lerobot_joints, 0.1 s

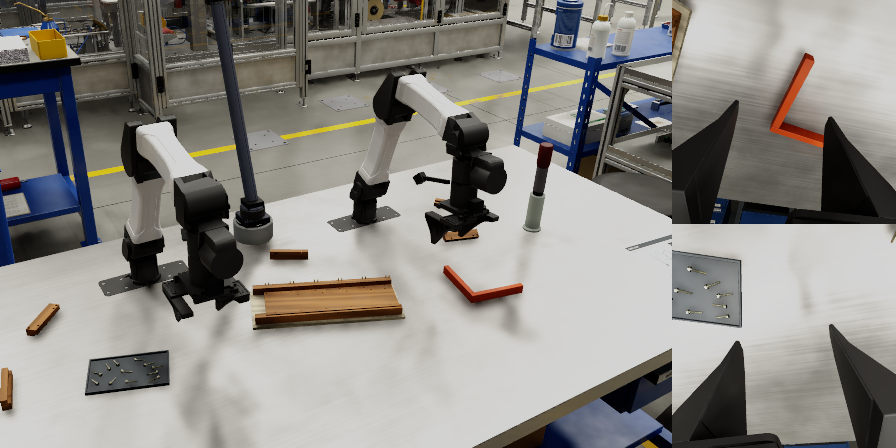R joints 2 24 76 80 92 1, 396 -297 118, 0 -4 -100, -1 100 -4, 75. L joints 0 19 83 73 88 0, 397 295 116, 9 -3 -100, 1 100 -3, 75. Camera 1417 -640 873, -75 47 -48, 52 85 2
{"right_j1.pos": 1.6, "right_j2.pos": 23.9, "right_j3.pos": 76.3, "right_j4.pos": 79.6, "right_j5.pos": 92.3, "right_j6.pos": 1.2, "right_grip.pos": 100, "left_j1.pos": 0.0, "left_j2.pos": 18.9, "left_j3.pos": 83.0, "left_j4.pos": 72.7, "left_j5.pos": 88.3, "left_j6.pos": -0.3, "left_grip.pos": 100}

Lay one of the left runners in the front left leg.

{"right_j1.pos": 1.6, "right_j2.pos": 23.9, "right_j3.pos": 76.3, "right_j4.pos": 79.6, "right_j5.pos": 92.3, "right_j6.pos": 1.2, "right_grip.pos": 100, "left_j1.pos": -0.5, "left_j2.pos": 18.8, "left_j3.pos": 83.1, "left_j4.pos": 72.7, "left_j5.pos": 88.3, "left_j6.pos": -0.7, "left_grip.pos": 100}
